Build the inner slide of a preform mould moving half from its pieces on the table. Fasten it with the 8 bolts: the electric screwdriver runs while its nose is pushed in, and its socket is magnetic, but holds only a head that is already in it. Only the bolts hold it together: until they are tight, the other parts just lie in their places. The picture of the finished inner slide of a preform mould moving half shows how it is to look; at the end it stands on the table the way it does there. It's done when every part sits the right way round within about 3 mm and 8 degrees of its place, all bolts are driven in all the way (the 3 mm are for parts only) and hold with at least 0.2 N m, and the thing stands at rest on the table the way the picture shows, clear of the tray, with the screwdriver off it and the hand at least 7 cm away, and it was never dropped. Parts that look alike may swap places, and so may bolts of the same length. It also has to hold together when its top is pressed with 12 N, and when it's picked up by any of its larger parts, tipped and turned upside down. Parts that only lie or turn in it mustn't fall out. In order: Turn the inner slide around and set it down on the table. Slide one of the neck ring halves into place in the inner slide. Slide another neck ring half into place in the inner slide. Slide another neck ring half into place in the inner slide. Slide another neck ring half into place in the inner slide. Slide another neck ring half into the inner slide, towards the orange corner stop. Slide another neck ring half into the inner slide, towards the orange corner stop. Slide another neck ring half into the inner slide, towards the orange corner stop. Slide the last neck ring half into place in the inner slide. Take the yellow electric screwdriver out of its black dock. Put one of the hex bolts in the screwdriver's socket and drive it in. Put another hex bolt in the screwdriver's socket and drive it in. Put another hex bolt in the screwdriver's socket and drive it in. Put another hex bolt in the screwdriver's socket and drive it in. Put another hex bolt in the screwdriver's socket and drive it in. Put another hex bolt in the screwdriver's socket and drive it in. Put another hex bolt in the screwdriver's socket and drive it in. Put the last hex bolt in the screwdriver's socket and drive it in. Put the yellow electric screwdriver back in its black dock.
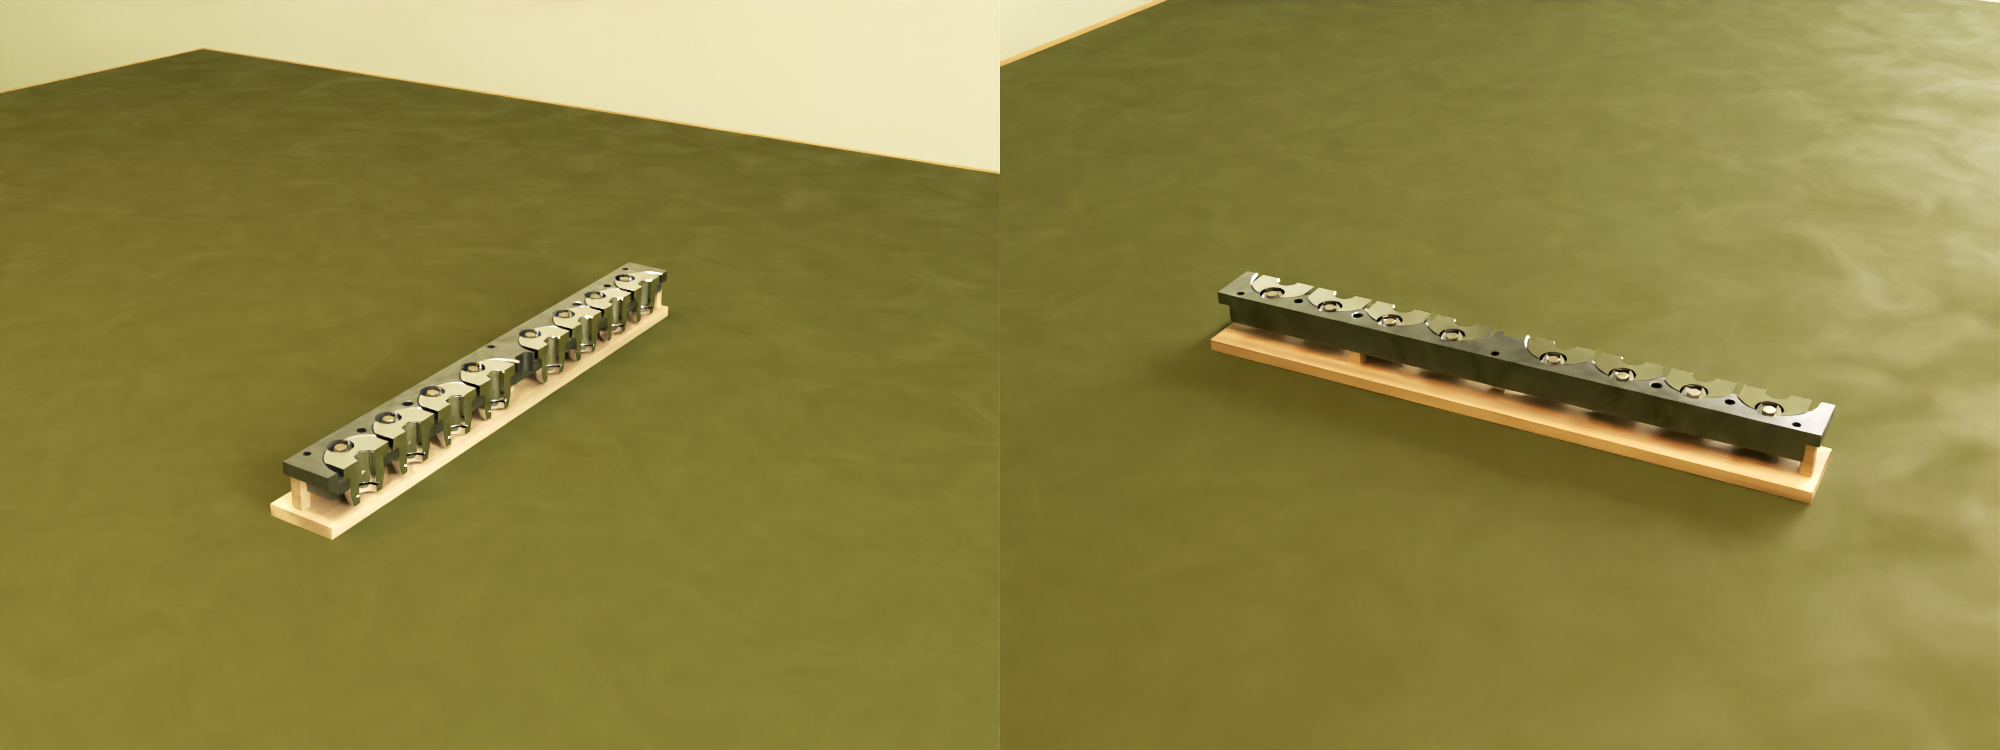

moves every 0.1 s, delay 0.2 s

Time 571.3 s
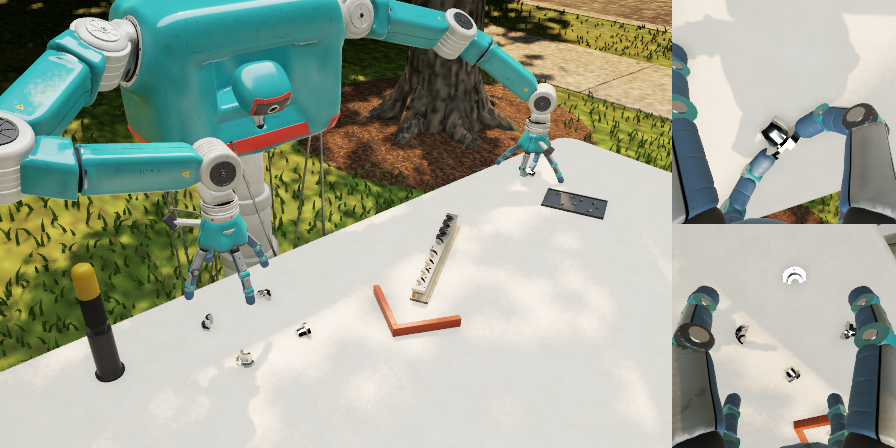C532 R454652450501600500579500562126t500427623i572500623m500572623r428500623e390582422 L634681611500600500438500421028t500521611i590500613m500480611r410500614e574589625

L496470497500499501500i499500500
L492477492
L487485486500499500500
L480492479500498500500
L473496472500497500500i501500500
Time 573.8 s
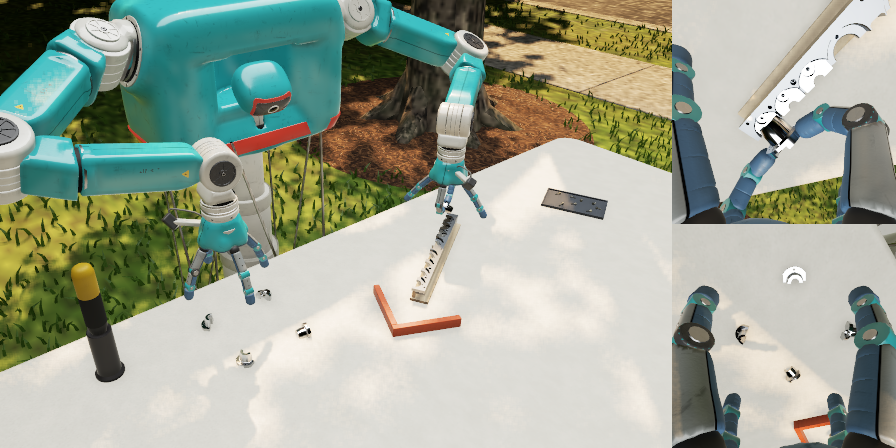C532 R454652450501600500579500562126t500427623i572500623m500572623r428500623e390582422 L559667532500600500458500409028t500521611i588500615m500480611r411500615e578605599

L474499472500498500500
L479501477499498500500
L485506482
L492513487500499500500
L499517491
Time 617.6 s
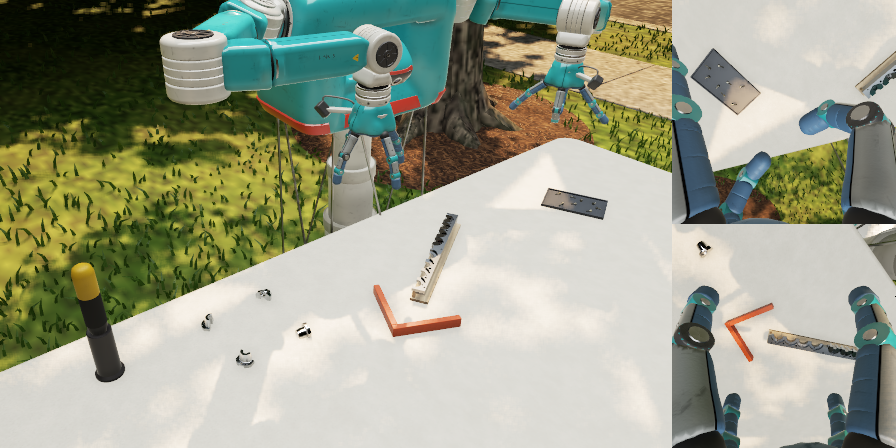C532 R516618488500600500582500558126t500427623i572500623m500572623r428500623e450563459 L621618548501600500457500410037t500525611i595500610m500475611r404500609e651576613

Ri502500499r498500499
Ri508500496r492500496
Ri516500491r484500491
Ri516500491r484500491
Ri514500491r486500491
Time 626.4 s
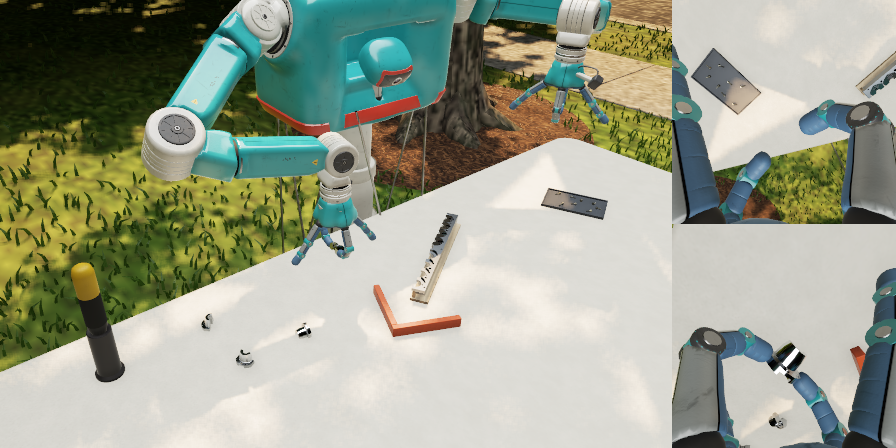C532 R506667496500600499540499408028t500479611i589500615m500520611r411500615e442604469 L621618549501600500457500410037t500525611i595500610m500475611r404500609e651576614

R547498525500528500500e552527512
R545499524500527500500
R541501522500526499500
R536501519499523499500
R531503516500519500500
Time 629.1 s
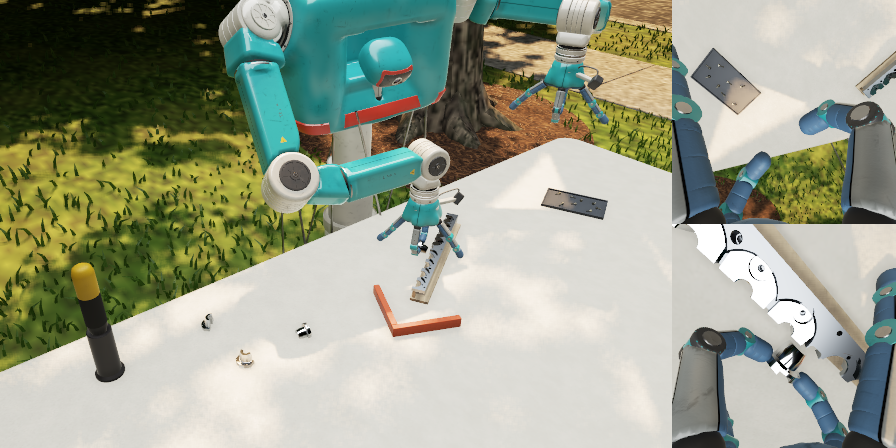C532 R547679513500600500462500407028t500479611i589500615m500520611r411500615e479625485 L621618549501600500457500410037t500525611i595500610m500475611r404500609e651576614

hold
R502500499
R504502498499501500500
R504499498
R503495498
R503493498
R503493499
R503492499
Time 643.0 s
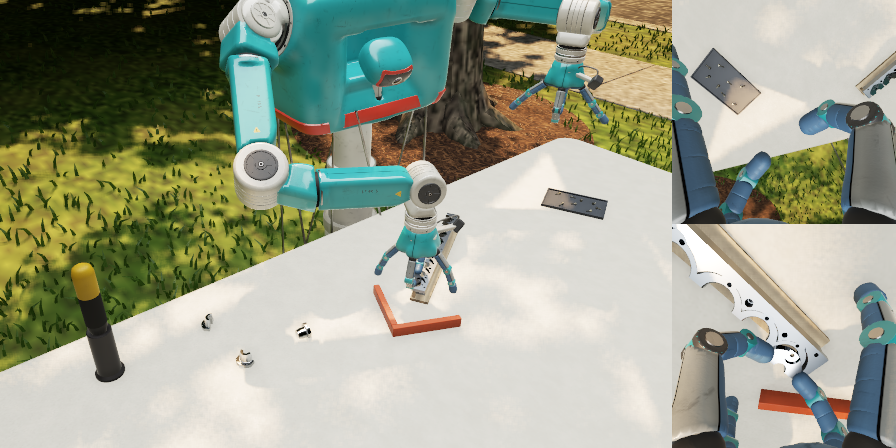C532 R541676480500600500462500407026t500480611i576500621m500519612r424500622e469615474 L621618549501600500457500410037t500525611i595500610m500475611r404500609e651576614

R501499500
R501499500
R500500500
hold
R500500500
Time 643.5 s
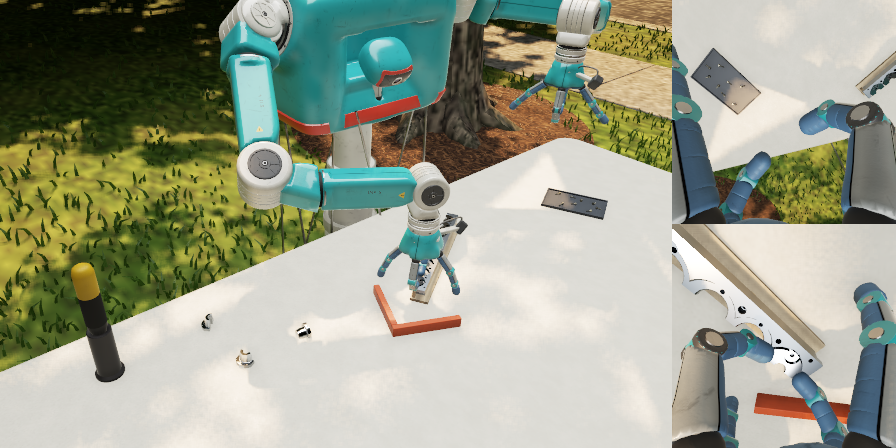C532 R542676480500600500462500407026t500480611i576500621m500519611r424500622e470615474 L621618549501600500457500410037t500525611i595500610m500475611r404500609e651576614

R500500501
R500499500
hold
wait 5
R500499501t500508495i501500500m500489493r499500500
R500498501t500512492i502500499m500482488r498500499
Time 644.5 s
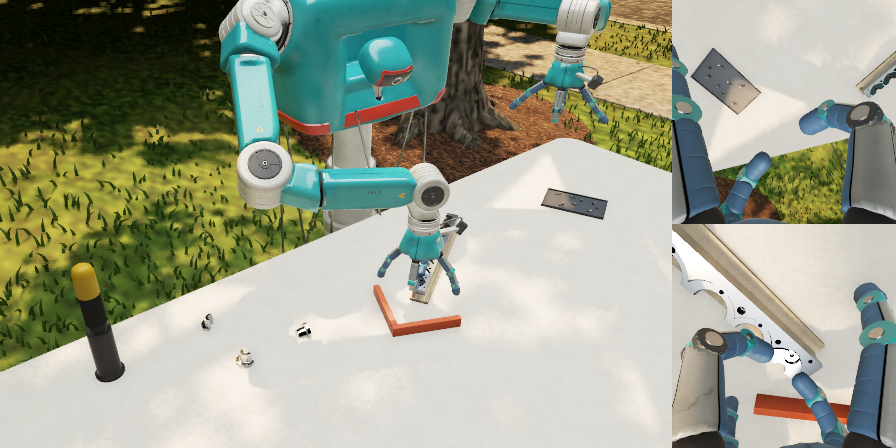C532 R542677480500600500462500407026t500480611i576500621m500519611r424500622e470615474 L621618549501600500457500410037t500525611i595500610m500475611r404500609e651576614

R499498501t500511493i501500500m500483489
Rt500504498m500494497r501500500
Rt500499500i499500500m500501500
Rt500497500m500502500
R500498500t500496500i499500500m500504500
Ri505500498m500505500r495500498
Ri506500497r494500497
Ri508500496r492500496
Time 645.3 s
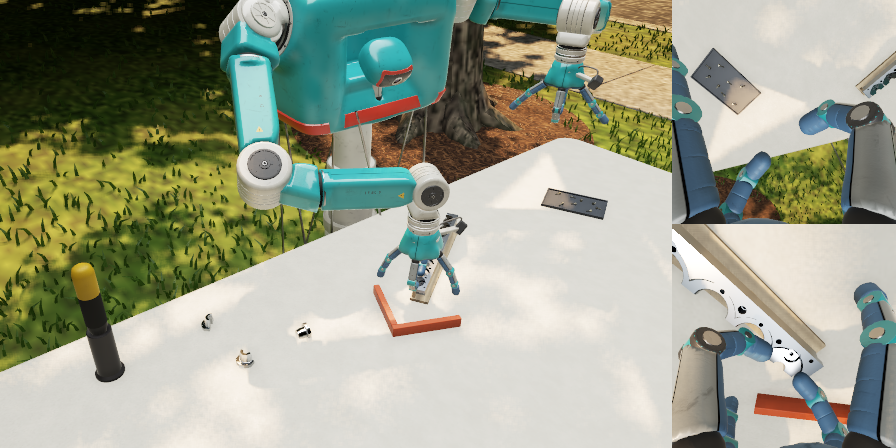C532 R542676480500600500462500407030t500477611i576500621m500521611r424500621e469615474 L621618549501600500457500410037t500525611i595500610m500475611r404500609e651576614

R499497501t500499500i510500494m500502500r490500494
R499493501i512500492m500501500r490500493
R499489500t500499500i511500492m500501500r490500493
R500486500m500501500r492500494
R500486500i505500496
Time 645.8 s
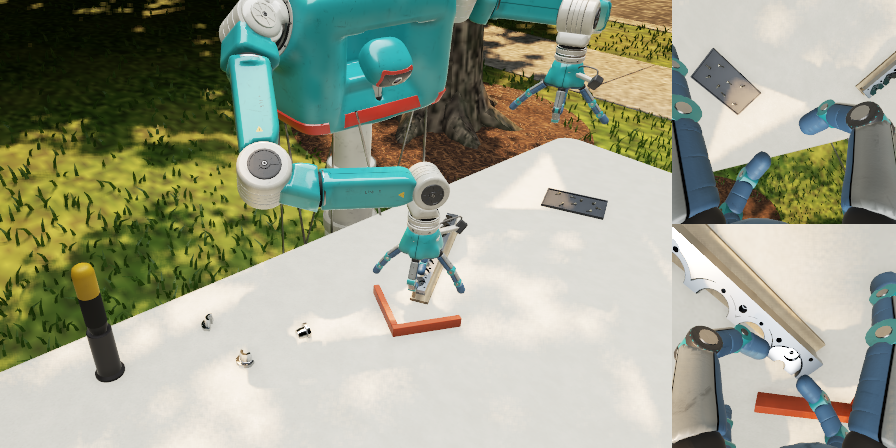C532 R542675480500600500462500407036t500475611i589500614m500525611r412500615e469615474 L621618549501600500457500410037t500525611i595500610m500475611r404500609e651576614

R499488500r496500497
R498492500r497500498
R499495500i501500499
hold
R500498501
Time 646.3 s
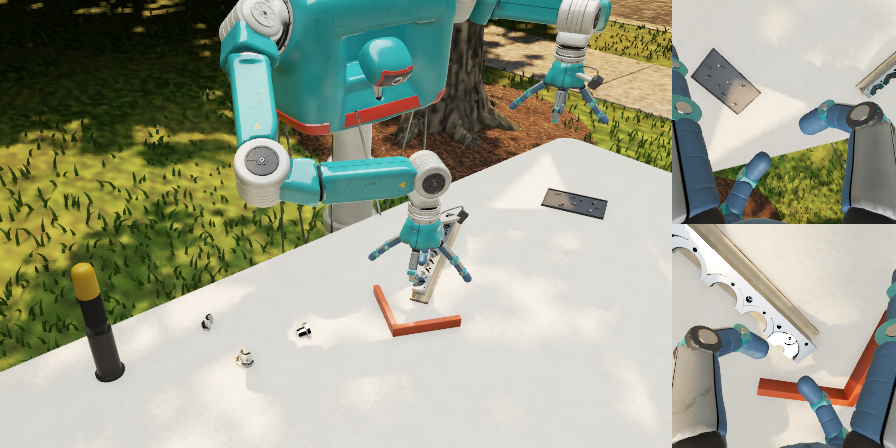C532 R541670479500600500462500407037t500475611i595500609m500525611r404500609e469613473 L621618549501600500457500410037t500525611i595500610m500475611r404500609e651576614

hold
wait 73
R499496500
R498492500500499500500
R494490498500497500500
R489491495500495500500
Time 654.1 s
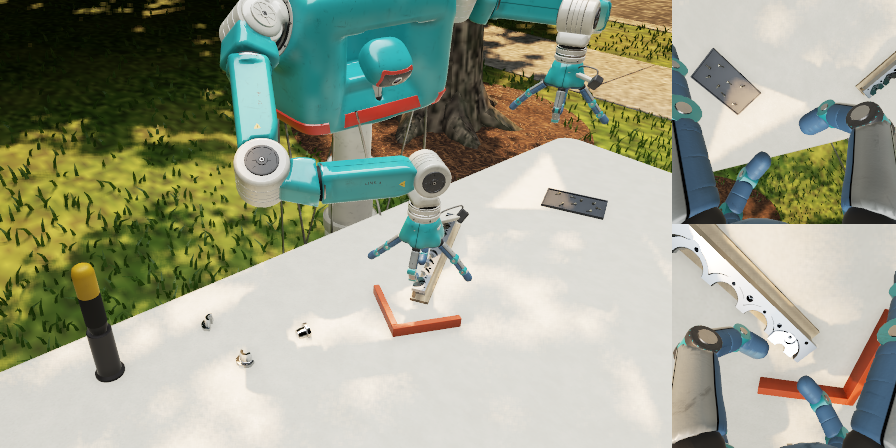C532 R541669479500600500462500407037t500475611i596500608m500525611r404500609e469613472 L621618549501600500457500410037t500525611i595500610m500475611r404500609e651576614

R486493493500494500500
R486495493500493500500
R482497491500492500500
R475498487500489500500
R466499482499485500500
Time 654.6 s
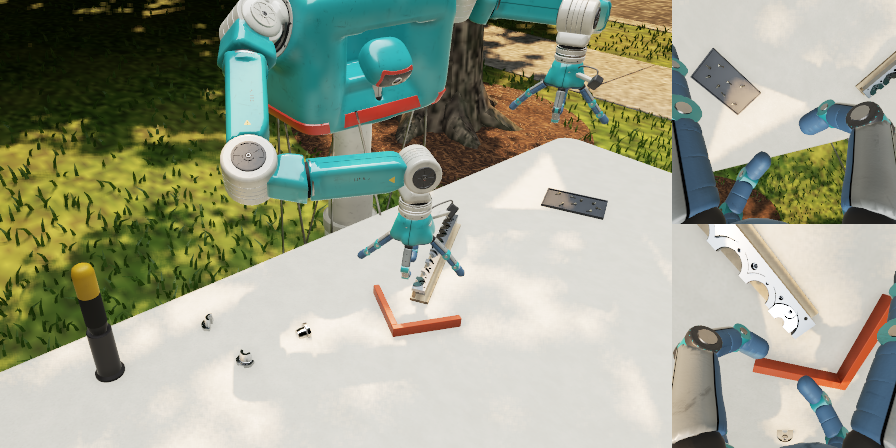C532 R535666476500600500473500404037t500475611i596500608m500525611r404500609e461610470 L621618549500600500457500410037t500525611i595500610m500475611r404500609e651576614

R459499479500482500500
R455499477500480500500e458479496
R453500476500480500500
R453500476500480500500
R455500477500480500500
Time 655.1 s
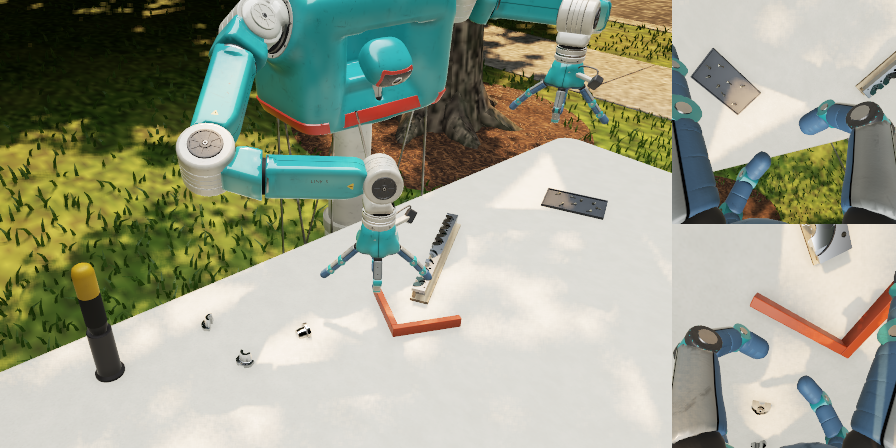C532 R515666465500600499504499400037t500475611i596500608m500525611r404500609e440601468 L621618549500600500457500410037t500525611i595500610m500475611r404500609e651576614

R460499479500481500500
R466499482500484500500
R472502486500487500500
R478507490500490500500
R485512494500494500500
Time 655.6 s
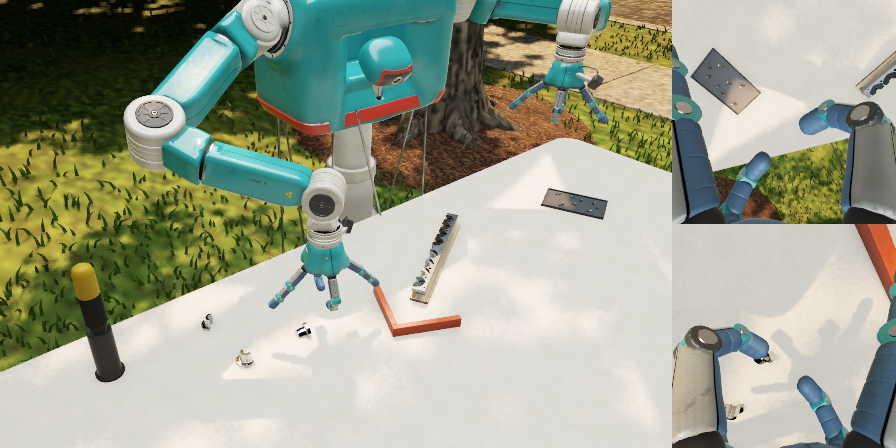C532 R492668453500600499539499408037t500475611i596500608m500525611r404500609e425592470 L621618549500600500457500410037t500525611i595500610m500475611r404500609e651576614

R492514496499497500500
R497513499
R500510500
R500505500
hold
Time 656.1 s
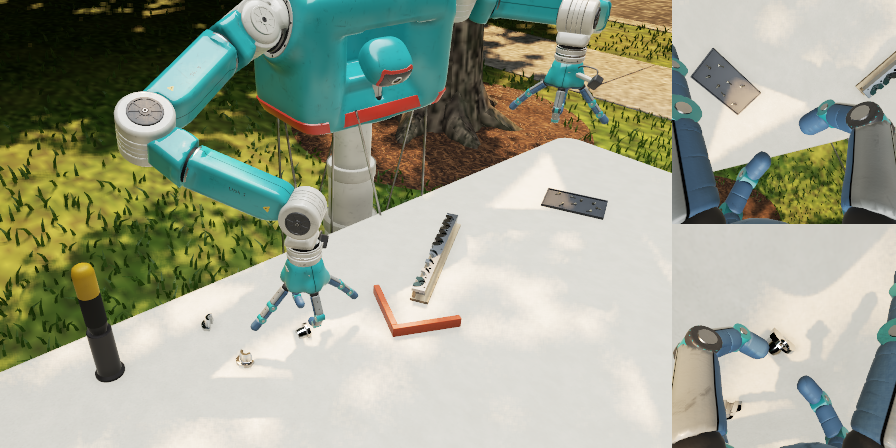C532 R488675451500600499544499410037t500475611i596500608m500525611r404500609e424594472 L621618549501600500457500410037t500525611i595500610m500475611r404500609e651576614

hold
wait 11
R500499500
R499503501
R498507501
R498509501
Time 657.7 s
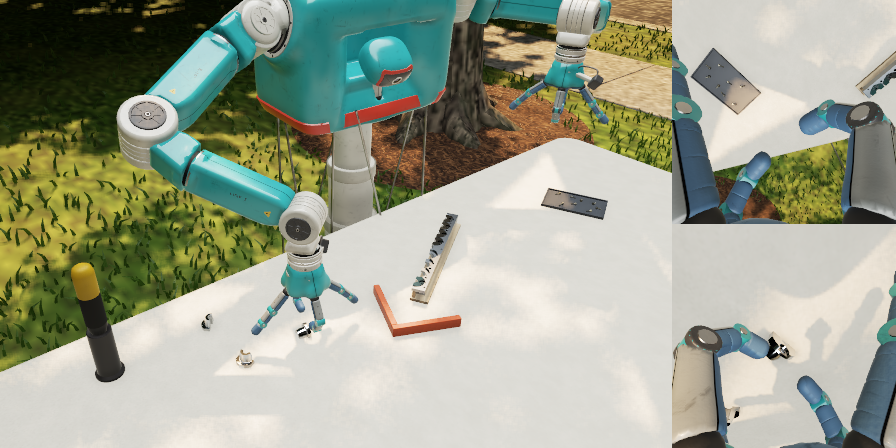C532 R488676451500600499544499410037t500475611i596500608m500525611r404500609e424595472 L621618549501600500457500410037t500525611i595500610m500475611r404500609e651576614

R499509501
R500508501
R500507500501500500500m500499500
R500506500
R500505501
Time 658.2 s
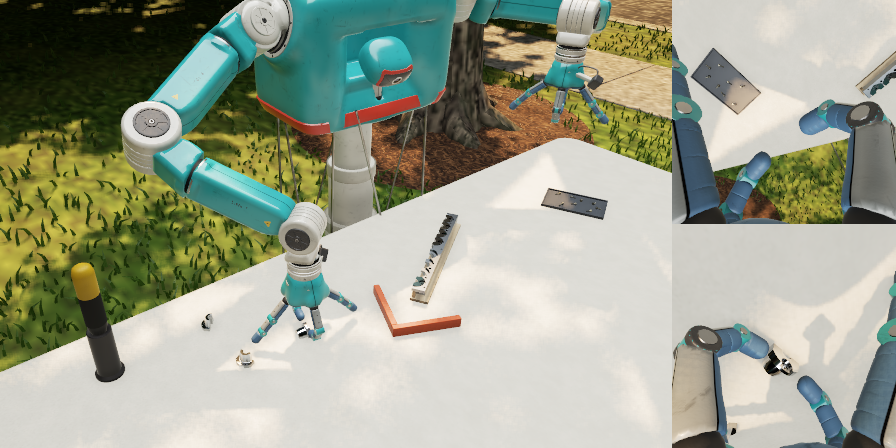C532 R487682451500600499544500410037t500475611i596500608m500525611r404500609e425598473 L621618549501600500457500410037t500525611i595500610m500475611r404500609e651576614

R500503501
hold
hold
Rt500503500m500497500
Rt500505500m500495500
hold
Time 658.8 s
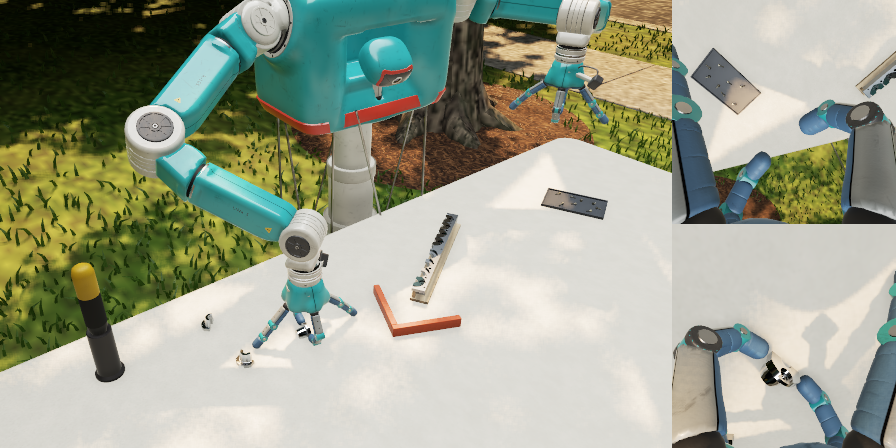C532 R488684451500600500544500410035t500475611i596500608m500524611r404500609e426599473 L621618549501600500457500410037t500525611i595500610m500475611r404500609e651576614

Rt500504500m500495500
Rt500499500m500499500
Rt500500499i498500502m500497498r501500501
Rr502500502
Rt500502499i497500503r503500503
Ri496500504m500497499
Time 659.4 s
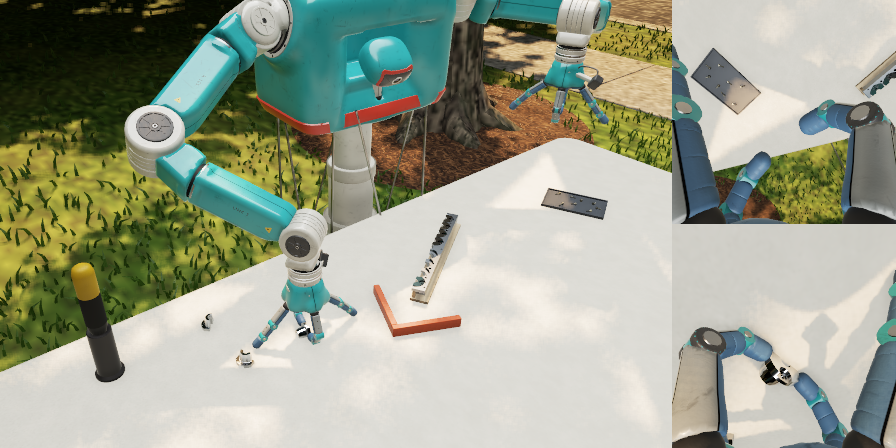C532 R488684451500600500544500410029t500478611i595500609m500520611r404500609e426599473 L621618549501600500457500410037t500525611i595500610m500475611r404500609e651576614

R500495500i495500504r503500502
R500488501i497500502
R500478501t500502499i499500500
R500469500r503500502e494481495
R501466501499499501500
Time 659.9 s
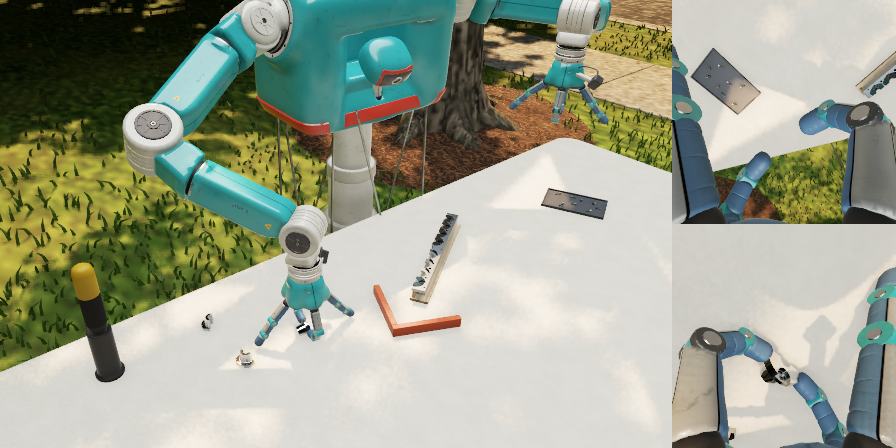C532 R488680452500600500544500410028t500479611i588500615m500520611r408500612e425597472 L621618549501600500457500410037t500525611i595500610m500475611r404500609e651576614

R503471505500495501500
R508479511500490500500r502500502
R514487518500483500500
R521493525500475500500
R528497532501467500500
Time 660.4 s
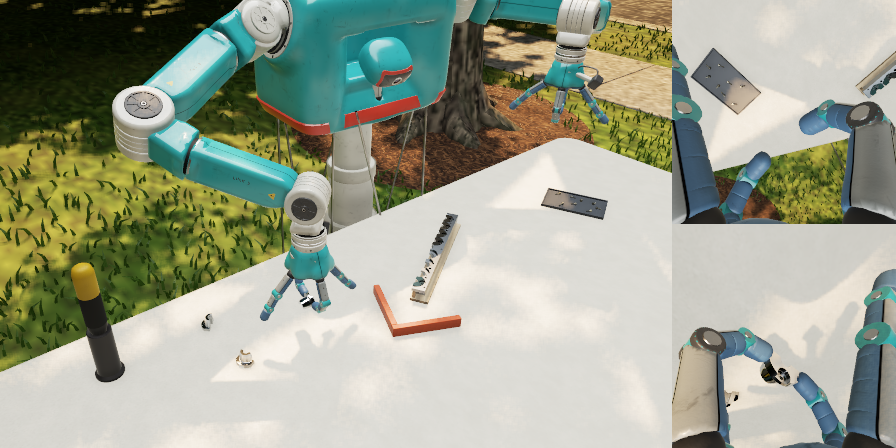C532 R491667456500600499557499418028t500479611i588500615m500520611r411500614e424590470 L621618549501600500457500410037t500525611i595500610m500475611r404500609e651576614

R532499536500462500500r500500499
R533498539500460500500r499500499
R533498539500459500500r500500499
R534500538500459500500
R535501539500460500500r501500500e541510494
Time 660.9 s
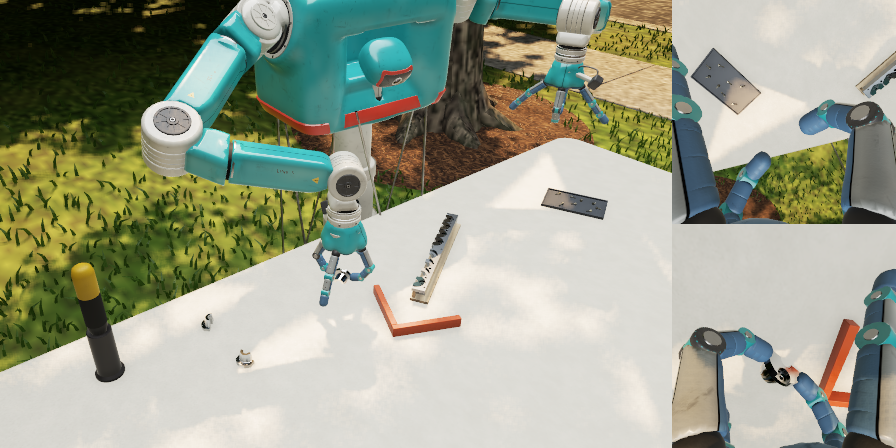C532 R508667475500600499597500474028t500479611i588500615m500520611r411500614e438596467 L621618549501600500457500410037t500525611i595500610m500475611r404500609e651576614

R534500539500460500500
R534498539500460500500
R533498538501460500500r499500500
R533498537501460500500
R532498536500462500500
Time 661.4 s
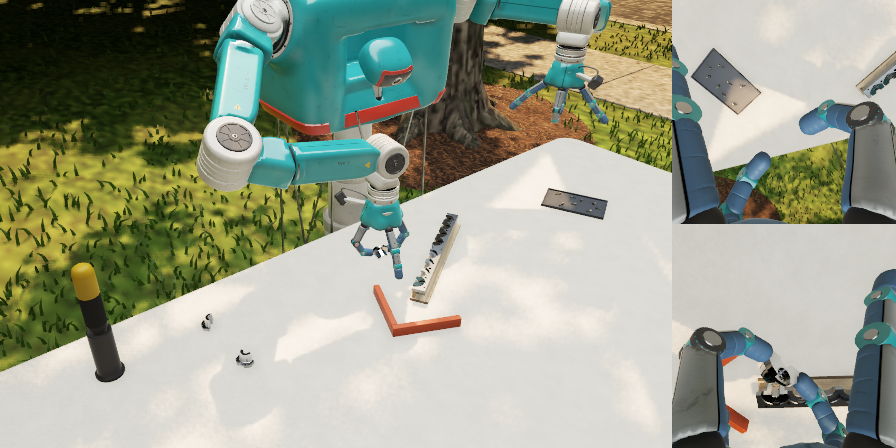C532 R526667496500600499588500548028t500479611i588500615m500520611r412500614e462601465 L621618549501600500457500410037t500525611i595500610m500475611r404500609e651576614

R529499533500466499500
R524501529500471499500
R519505522500477500500
R516511514500485500500
R513516507500491500500
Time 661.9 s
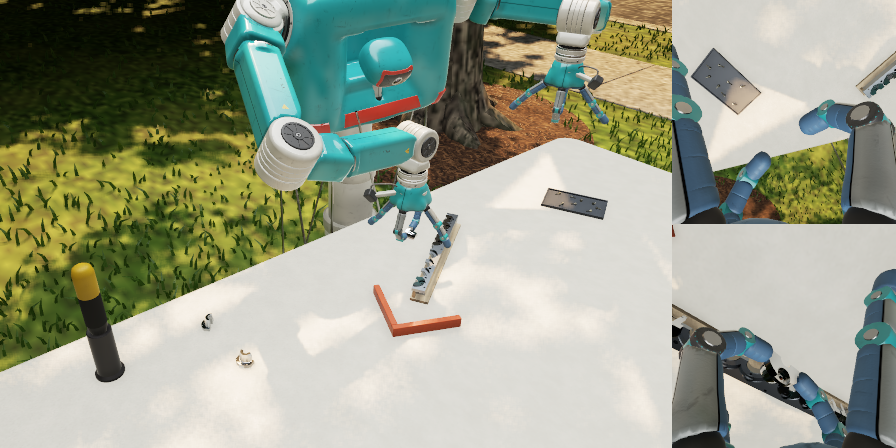C532 R541669512501600499545500589028t500479611i588500615m500520611r411500614e484602470 L621618549501600500457500410037t500525611i595500610m500475611r404500609e651576614

R509518502
R506516500
R503511499
R502506500
hold
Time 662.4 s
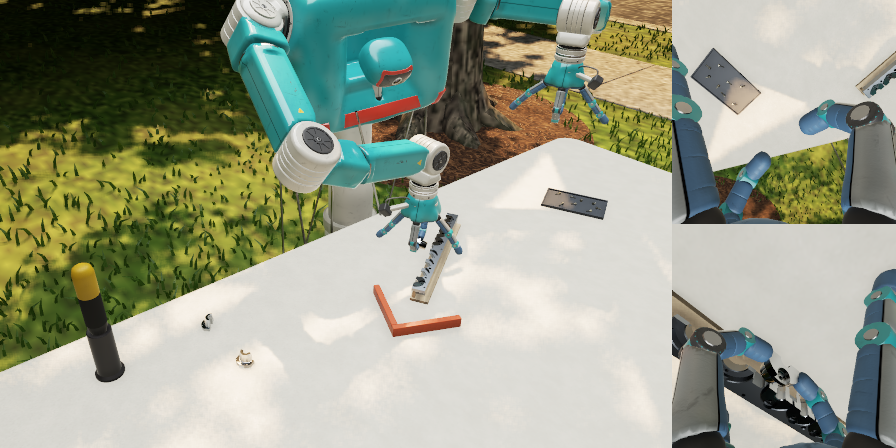C532 R546678513500600500538500592028t500479611i588500615m500520611r411500614e488607474 L621618549501600500457500410037t500525611i595500610m500475611r404500609e651576614

hold
hold
hold
hold
hold
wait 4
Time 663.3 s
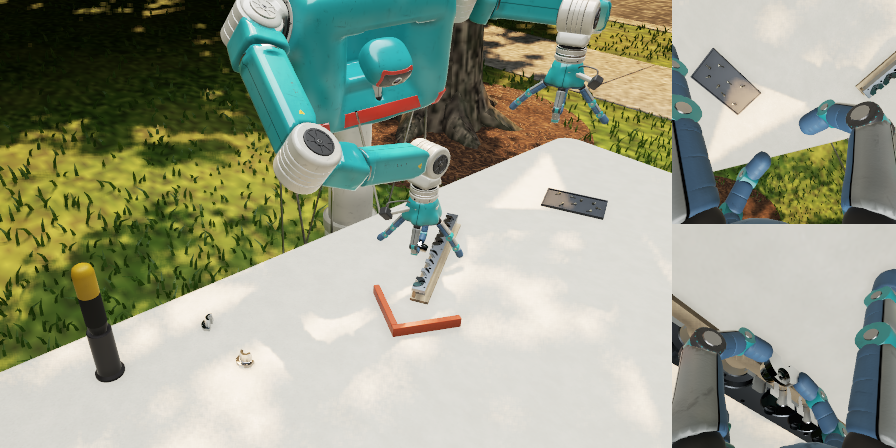C532 R546679513501600500538500592028t500479611i588500615m500520611r411500614e488607474 L621618549501600500457500410037t500525611i595500610m500475611r404500609e651576614

hold
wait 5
R500500500
R502502498
R503502498
R503498499
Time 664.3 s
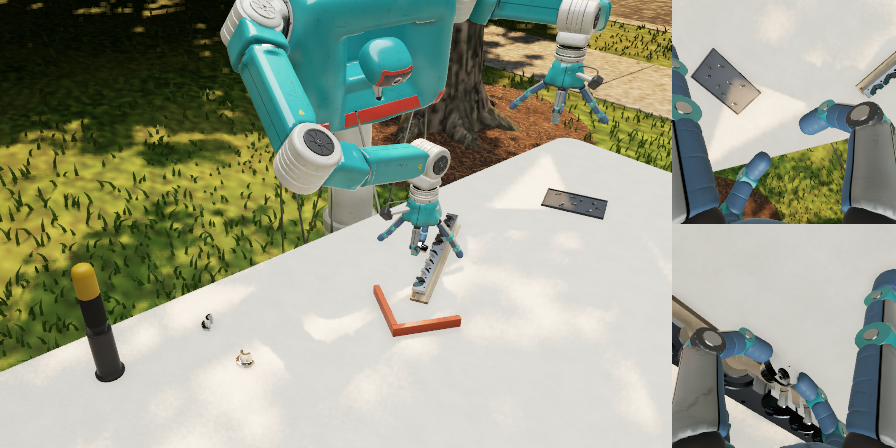C532 R546679513501600499538500592028t500479611i588500615m500520611r411500614e488607475 L621618549501600500457500410037t500525611i595500610m500475611r404500609e651576614

R503494499
R503491499
R503491499
R503491499
R503492499
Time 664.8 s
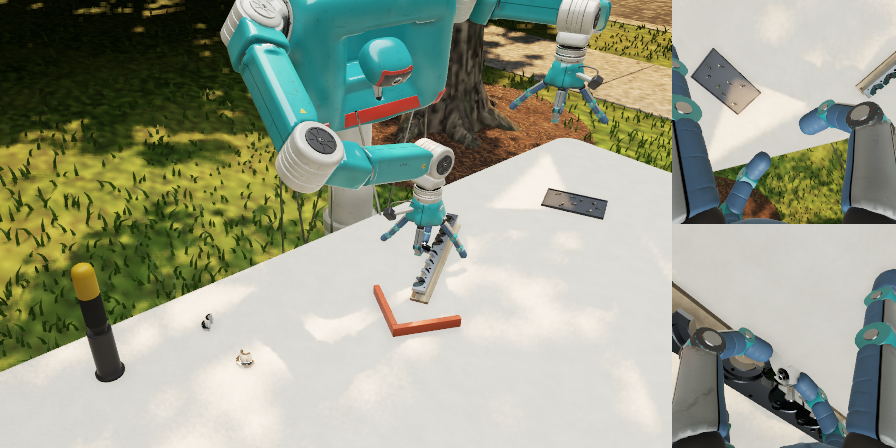C532 R548677512501600500538500592028t500479611i588500615m500520611r411500614e489606474 L621618549501600500457500410037t500525611i595500610m500475611r404500609e651576614

R503493499
R504495499
R506496499
R506498498
R505499498
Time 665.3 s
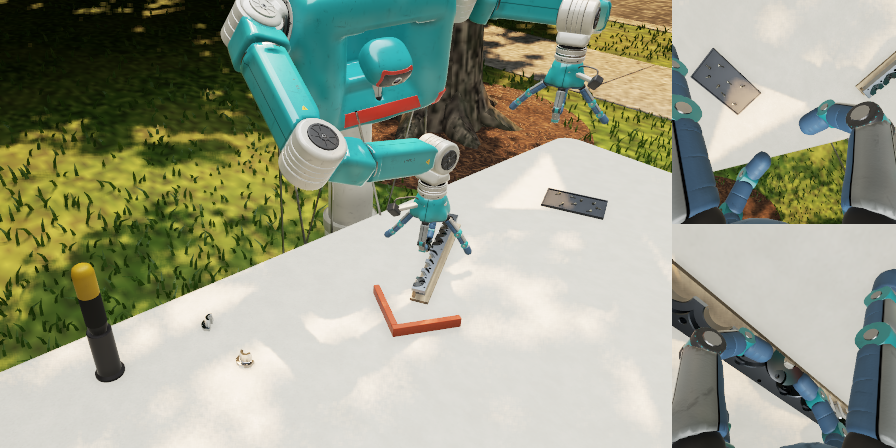C532 R551675511500600500538500592028t500479611i588500615m500520611r411500614e491605474 L621618549501600500457500410037t500525611i595500610m500475611r404500609e651576614

R504500499
hold
R498499501
R492499503
R489501504
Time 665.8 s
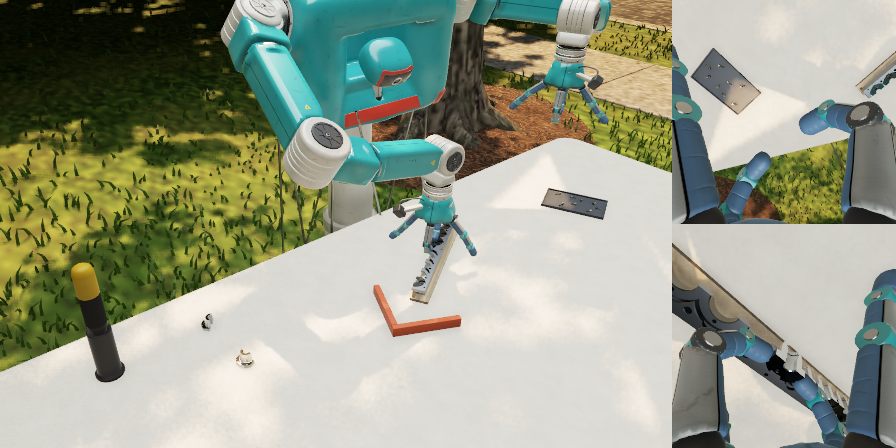C532 R552676510501600500538500592027t500479611i588500615m500520611r411500614e492605475 L621618549501600500457500410037t500525611i595500610m500475611r404500609e651576614

R490503504
R494505503
R497506502
R499504501
hold
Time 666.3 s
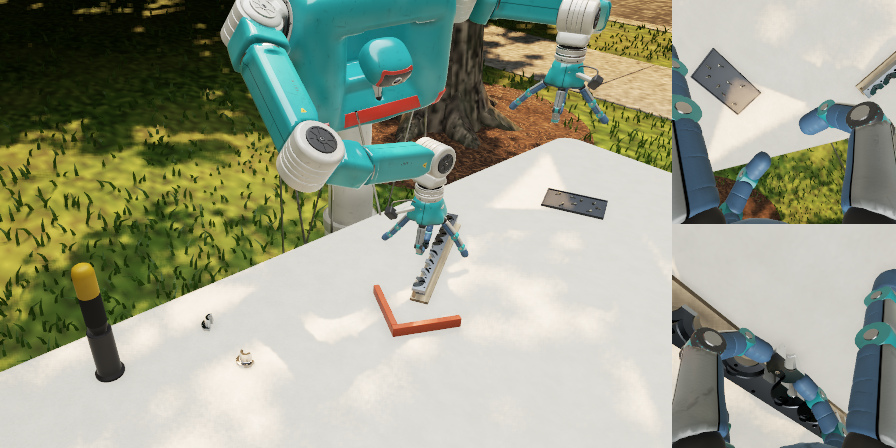C532 R548678512501600500538500592027t500479611i588500615m500520611r411500614e489607475 L621618549501600500457500410037t500525611i595500610m500475611r404500609e651576614

hold
hold
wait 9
R500499500
R500501500
R500503501
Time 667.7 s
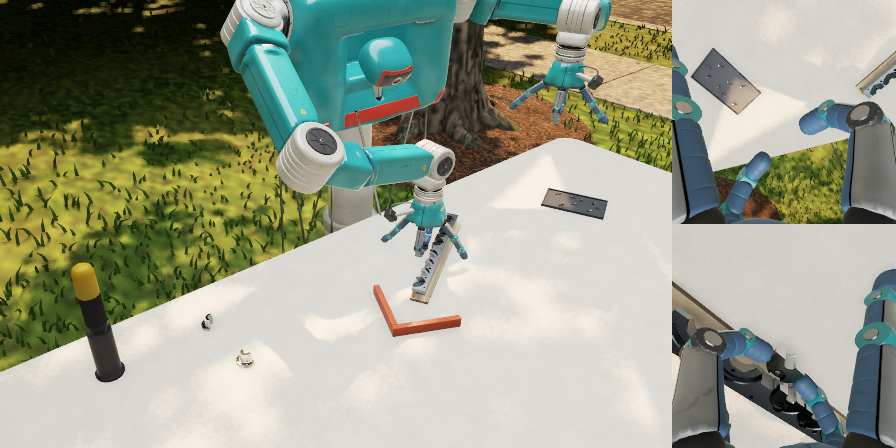C532 R548679512501600499538500592027t500479611i588500615m500520611r411500614e489607475 L621618549501600500457500410037t500525611i595500610m500475611r404500609e651576614

R500503501
R500501500
R500500500
R501500500
hold
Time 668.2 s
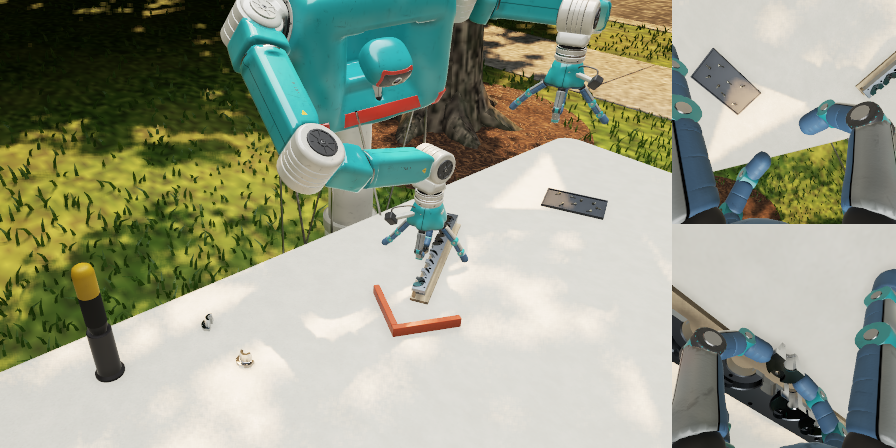C532 R549681512501600500538500592027t500479611i588500615m500520611r411500614e490608475 L621618549501600500457500410037t500525611i595500610m500475611r404500609e651576614

Ri503500498m500498500
Rt500501500i501500499m500499500
Rt500499500i501500500m500501500
Rt500497500m500503500
Rt500496500i499500501m500504500
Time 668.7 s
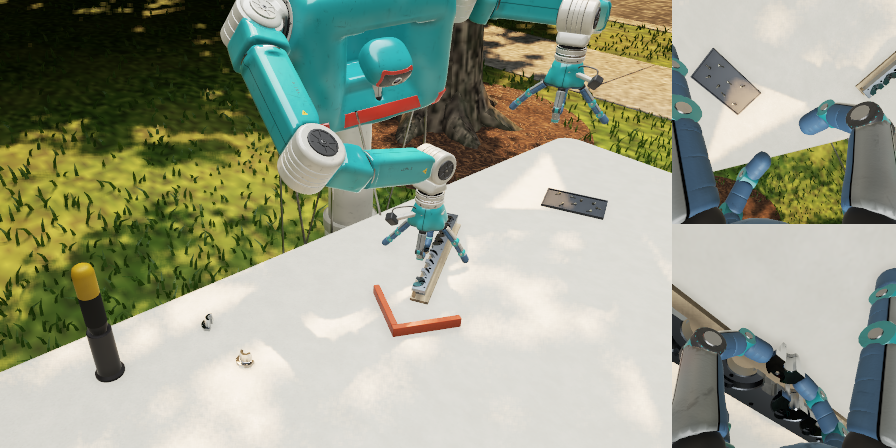C532 R549681512501600500538500592027t500479611i589500615m500520611r411500614e490608476 L621618549501600500457500410037t500525611i595500610m500475611r404500609e651576614

Ri499500501m500503500
Rt500499500i502500498m500503500r498500498
Ri506500496r495500496
R499497500i507500494r494500495
R498496501
R498494502i506500495r496500497
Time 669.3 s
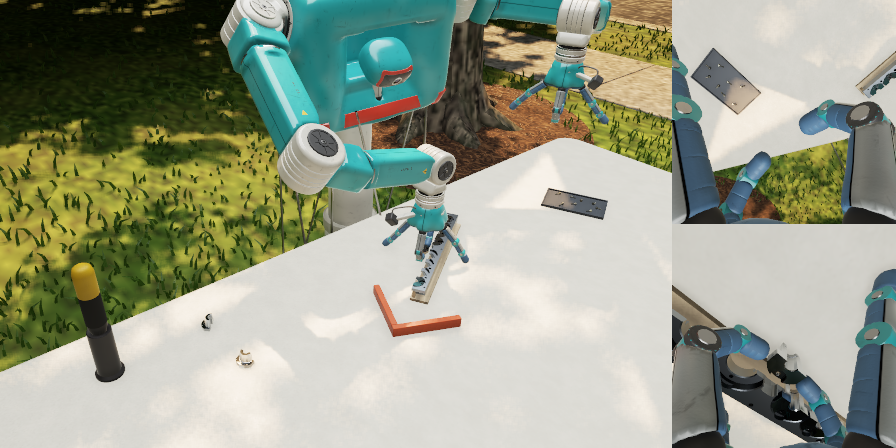C532 R549681512501600500538500592035t500476611i589500615m500524611r409500612e490608476 L621618549501600500457500410037t500525611i595500610m500475611r404500609e651576614

R498494501i506500495
R498495501
R498496501
hold
hold
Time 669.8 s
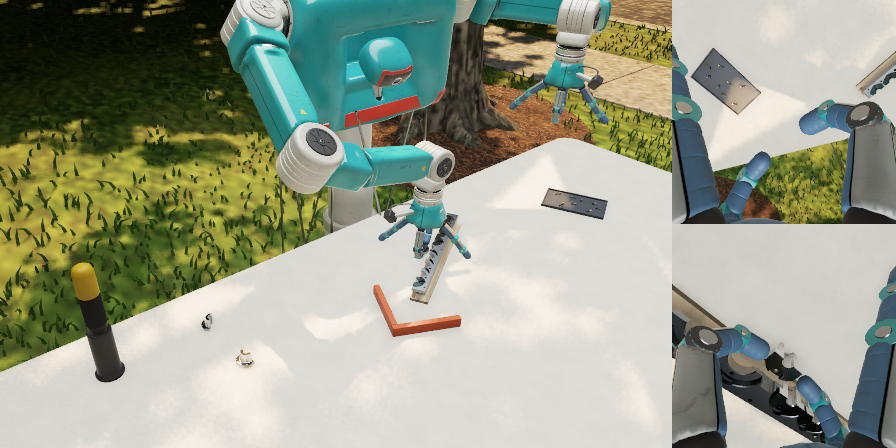C532 R548679512501600500538500592035t500476611i595500609m500525611r404500608e489607475 L621618549501600500457500410037t500525611i595500610m500475611r404500609e651576614

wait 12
R500499500500501499500m500499500
hold
R500498500500501500500
Rt500502500m500498500
Rt500505500m500495500
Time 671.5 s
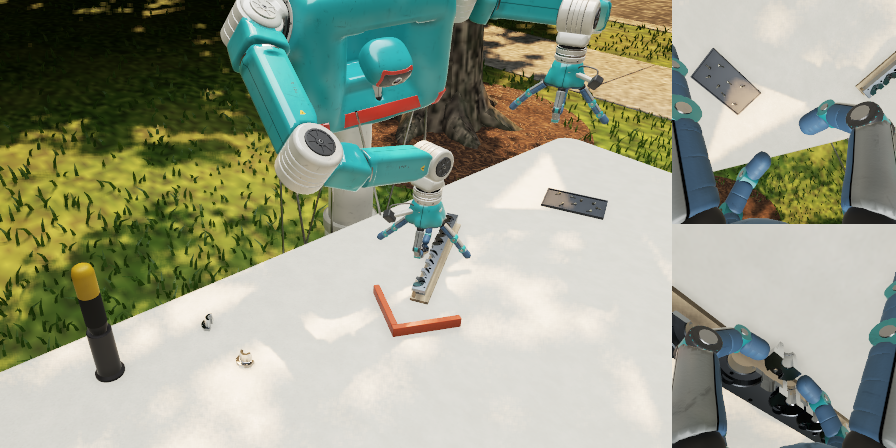C532 R548679512501600500539500592035t500476611i596500608m500524611r404500609e489607475 L621618549501600500457500410037t500525611i595500610m500475611r404500609e651576614

hold
Rm500495500
Rm500497500
Rt500500499i499500501m500497498r501500501
Rt500501498i497500503m500496497r505500504
Rt500503498i495500504m500495497
